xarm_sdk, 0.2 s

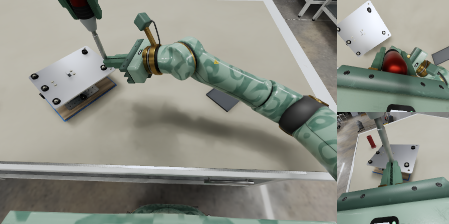R 526 168 157, 24 93 -28, 97 -25 0, 3. L 532 179 282, 29 2 -96, 6 -100 0, 36. Base. Camera 200 2 451, 51 1 -86, 3 -100 0
right.set_servo_cartesian([526.3, 168.3, 156.8, 179.0, -74.0, 76.4])
right.set_gripper_position(21)
left.set_servo_cartesian([532.0, 178.6, 282.4, -179.9, -17.1, 3.4])
left.set_gripper_position(275)
base.move(0.0, 0.0, 0.0)

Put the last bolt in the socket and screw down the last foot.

right.set_servo_cartesian([526.2, 168.3, 156.5, 179.1, -73.9, 76.3])
right.set_gripper_position(0)
left.set_servo_cartesian([531.6, 178.7, 284.5, -179.9, -17.1, 3.4])
left.set_gripper_position(0)
base.move(-0.2, 0.0, 0.0)
